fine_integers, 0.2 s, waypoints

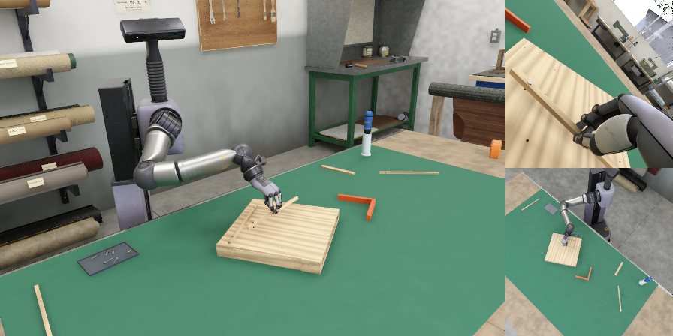R 397 -521 81, 11 -2 -99, 56 -82 8, 0, tips 13 33 104, 20 45 105, 5 46 105, -8 35 51. Base. Camera 187 -1597 654, 13 92 -37, 99 -15 -4
39738,-52120,8143,29459,9170,1566,5,1325,3258,10442,2009,4462,10473,550,4583,10462,-815,3475,5098,0,0,0

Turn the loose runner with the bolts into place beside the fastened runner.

38341,-53613,8174,28553,11851,1648,0,1333,3515,10260,1940,4277,10438,515,4499,10391,-816,3477,5089,-33,-28,-1
